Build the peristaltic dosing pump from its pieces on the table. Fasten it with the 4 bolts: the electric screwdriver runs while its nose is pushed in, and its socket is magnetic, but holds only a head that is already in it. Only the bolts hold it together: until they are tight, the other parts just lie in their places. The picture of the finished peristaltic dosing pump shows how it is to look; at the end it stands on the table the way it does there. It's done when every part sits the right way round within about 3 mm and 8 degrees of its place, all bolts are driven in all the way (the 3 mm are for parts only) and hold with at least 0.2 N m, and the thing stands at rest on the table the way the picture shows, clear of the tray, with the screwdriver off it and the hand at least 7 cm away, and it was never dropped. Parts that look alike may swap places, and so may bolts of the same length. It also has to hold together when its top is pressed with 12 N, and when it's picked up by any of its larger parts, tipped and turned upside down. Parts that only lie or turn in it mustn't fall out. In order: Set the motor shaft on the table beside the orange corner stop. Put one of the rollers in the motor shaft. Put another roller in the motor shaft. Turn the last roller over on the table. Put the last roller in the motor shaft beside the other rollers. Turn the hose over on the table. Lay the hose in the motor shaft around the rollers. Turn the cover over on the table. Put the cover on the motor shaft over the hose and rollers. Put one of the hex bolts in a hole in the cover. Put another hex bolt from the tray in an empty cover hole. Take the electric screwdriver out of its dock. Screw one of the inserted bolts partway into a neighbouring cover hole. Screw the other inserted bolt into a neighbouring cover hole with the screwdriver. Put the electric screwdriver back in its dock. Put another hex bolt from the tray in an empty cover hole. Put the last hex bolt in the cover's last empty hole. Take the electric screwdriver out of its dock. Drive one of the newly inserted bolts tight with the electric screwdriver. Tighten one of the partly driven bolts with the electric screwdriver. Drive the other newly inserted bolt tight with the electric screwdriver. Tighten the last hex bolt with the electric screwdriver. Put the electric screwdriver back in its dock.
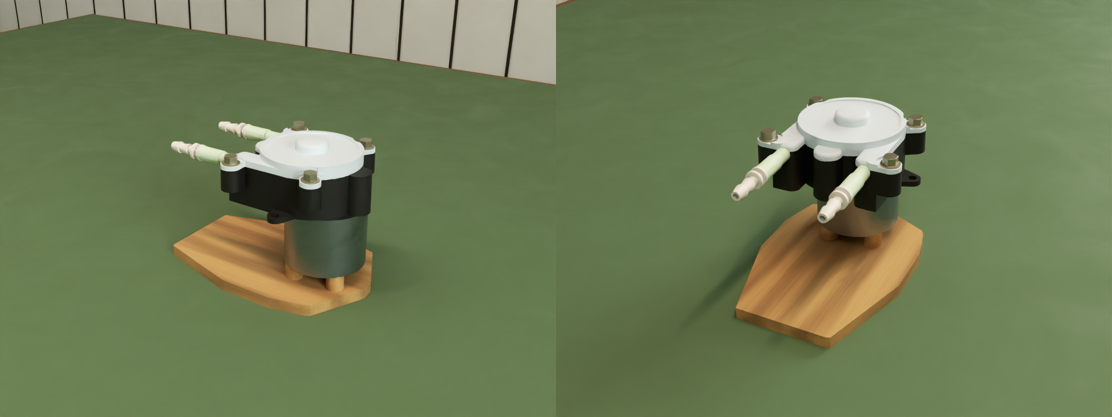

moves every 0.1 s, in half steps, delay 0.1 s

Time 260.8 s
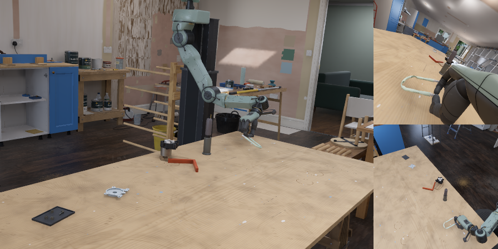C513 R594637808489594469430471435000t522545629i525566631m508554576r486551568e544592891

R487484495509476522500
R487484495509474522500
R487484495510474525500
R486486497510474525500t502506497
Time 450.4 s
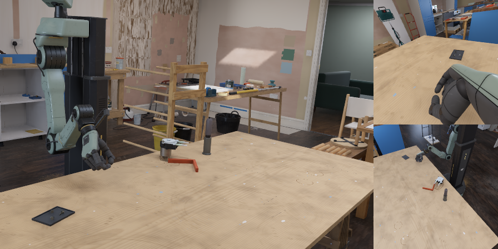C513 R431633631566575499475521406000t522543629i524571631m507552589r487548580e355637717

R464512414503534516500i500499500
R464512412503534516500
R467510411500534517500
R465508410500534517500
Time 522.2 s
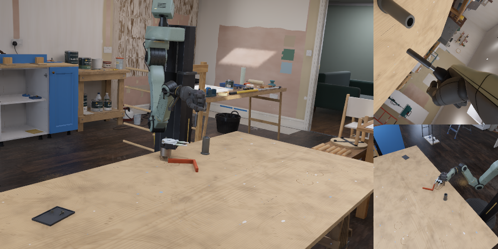C513 R518582735512506401599507513000t544575624i526547579m507546579r487543573e464635843

R439506464505536508500
R440508467505538508500
R443510468504538508500
R444512466504536508500
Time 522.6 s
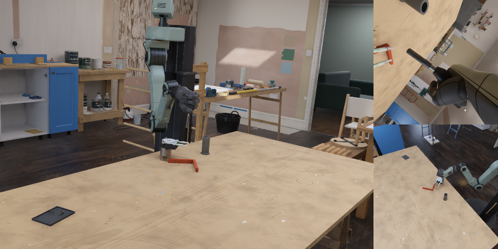C513 R504584727485508401598512486000t544575624i526547579m507546579r487543573e465634841

R445512465505536508500i501509491
R443514464505536508500
R442516466504536508500
R442518468503536510500m499511494
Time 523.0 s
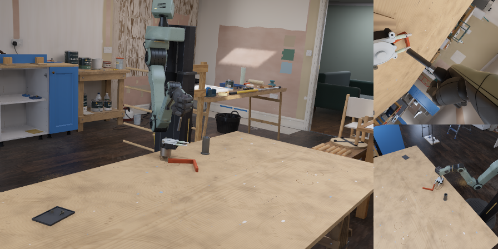C513 R490587720459509409590519461000t544575624i527547579m507546579r487543573e467633838

R442520468505536508500
R444522466504536508500
R452520469504532508500
R460520475504526506500
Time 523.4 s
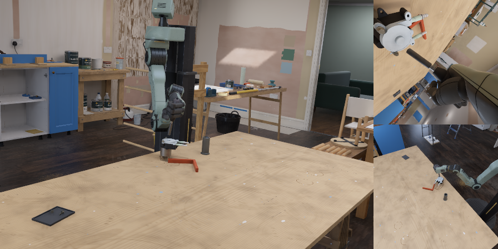C513 R477591713436507423576525439000t544575624i527547579m507546579r487543573e468631835

R471516481503520503500
R481512489501514503500r500508491
R493506495502506501500
Rm500511494
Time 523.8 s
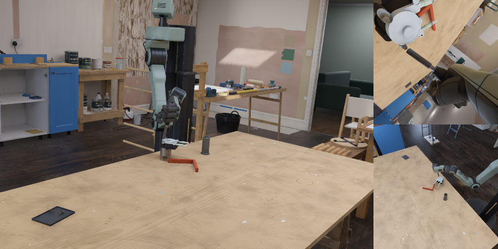C513 R470594709426506433566528430000t544575624i527547579m507546579r487543573e470629831

hold
R500498500501500498500
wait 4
Rm501511494
hold
hold
R499498502501500498500
hold
hold
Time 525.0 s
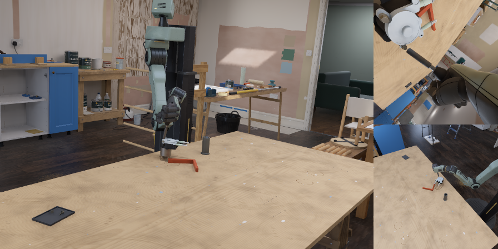C513 R471594709426506433566527430000t544575624i527547579m508546579r487543573e470629831

R500500500m499511495
hold
hold
Rm500511494
Rr499507491
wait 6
R501504498
R503512492499500497500
R503514492
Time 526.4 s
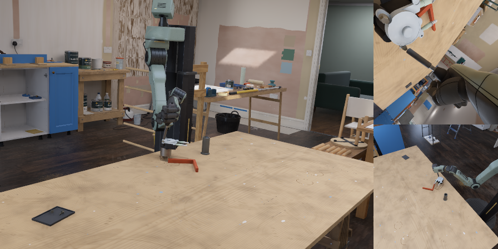C513 R471595709426507433566527430000t544575624i527547579m507546579r487543573e470629831

R501510498
R499504502
R497504501
hold
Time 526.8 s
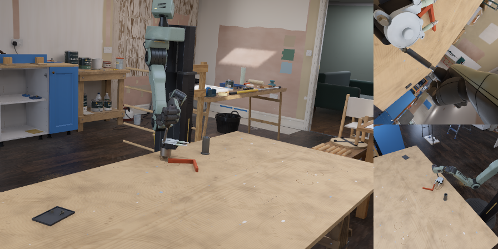C513 R471597708426507433566526430000t544575624i527547580m507546579r487543573e470630832

R497504501
R497504503
R496504505
R496504505
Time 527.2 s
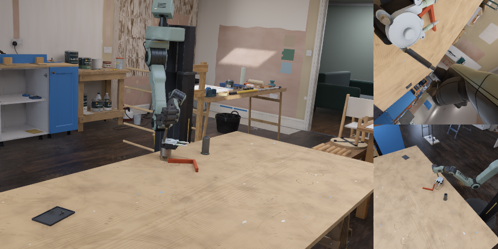C513 R470597708426507433567526430000t544575624i527547580m507546579r487543573e469630832

R497506503
R497506503
R496504505
R495502509497500497500
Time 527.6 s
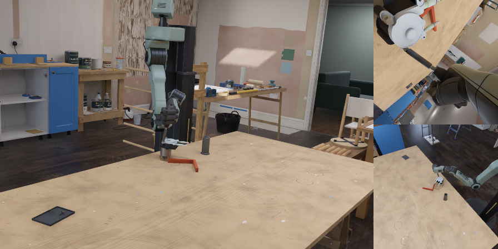C513 R470597709426507433567526430000t544575624i527547580m507546579r487543573e469630832

R491502512492500493500
R489500513489500490500
R489500513487500489500
R489500513486500491500i501509490
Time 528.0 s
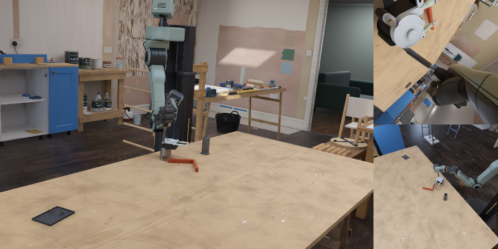C513 R468597711427508432568518429000t544575624i527547580m507546579r487543573e467632835

R489500513488500491500
R489502513489500490500
R489502513487500489500
R492502510m500510493r500508491
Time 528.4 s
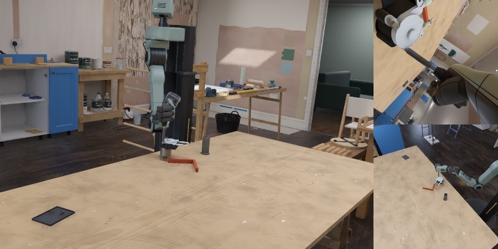C513 R465597714427508432569506428000t544575624i527547579m507546579r487543573e465634841

R498500506496500499500
hold
hold
R500500500m500511494
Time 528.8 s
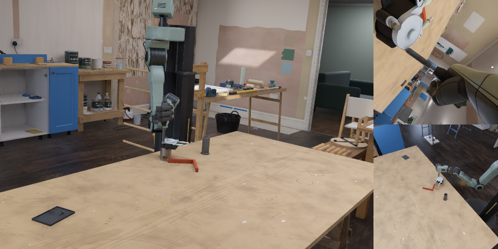C513 R464597715428507431569502427000t544575624i527547579m507546579r487543573e464635843

hold
hold
hold
hold
hold
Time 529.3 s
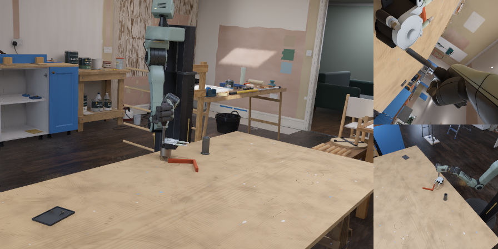C513 R465597715428507431569502427000t544575624i527547579m507546579r487543573e464635843

hold
hold
hold
hold
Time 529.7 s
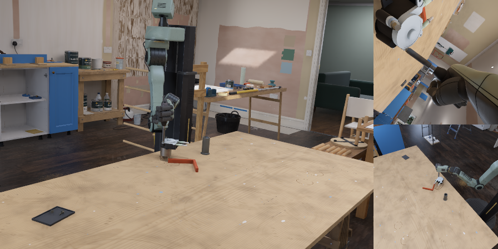C513 R465597715428507431569502427000t544575624i527547579m507546579r487543573e464635843

hold
hold
Ri500509491m500511495
hold
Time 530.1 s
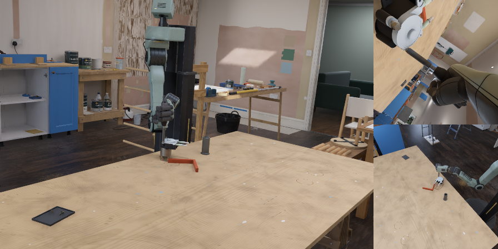C513 R464597715428507431569502427000t544575624i527547579m507546579r487543573e464635843

hold
hold
hold
Rr499508491
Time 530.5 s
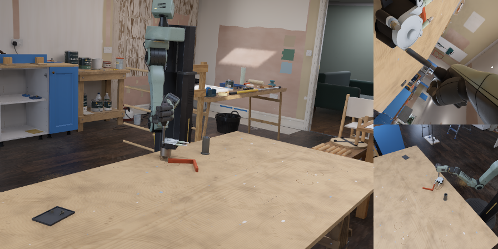C513 R465597715428507431569502427000t544575624i526547579m507546579r487543573e464635843

Rm500511494
hold
hold
hold
Ri501509490
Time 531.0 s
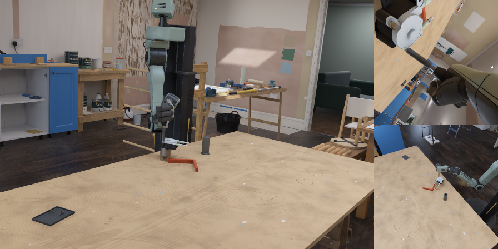C513 R465597715428507431569502427000t544575624i526547579m507546579r487543573e464635843

hold
R501502496500492500500
R506502489500478500500
R509502488502470501500
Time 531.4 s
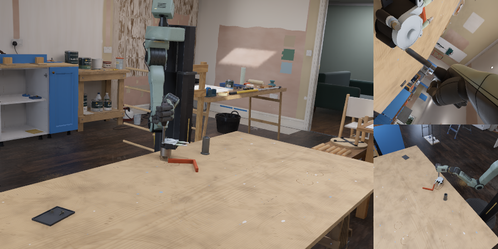C513 R465597715429507430570502429000t544575624i527547579m507546579r487543573e463635843

R509502488500468500500
R510500489500466500500
R510500489500466500500
R512500490500466500500
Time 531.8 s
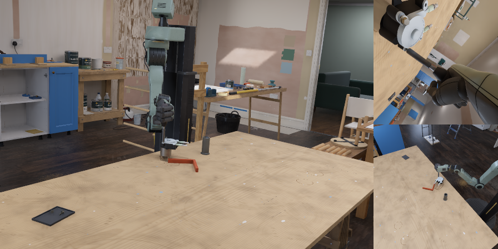C513 R468597711447507416585502447000t544575624i527547579m507546579r487543573e460635844

R514500490502466501500
R514500492502466501500
R515500493500466500500
R515500495500468500500
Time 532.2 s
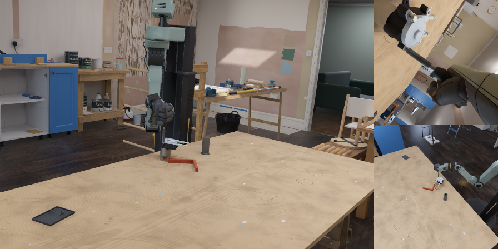C513 R471597709469507405595502469000t544575624i527547579m507546579r487543573e456635842

R515502495502468501500
R517502495502466501500m500509494
R517500495500466500500
R514500497501468498500m500510493
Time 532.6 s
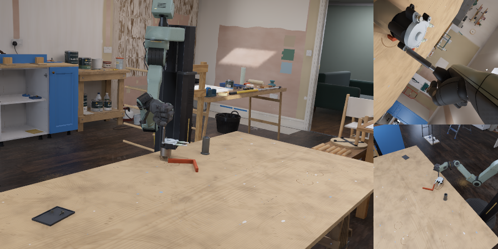C513 R476597707493507400600503493000t544575624i527547579m507546579r487543572e453633837

R515500499501468498500
R513500500500476500500
R504500500m500509494
Rr500509492
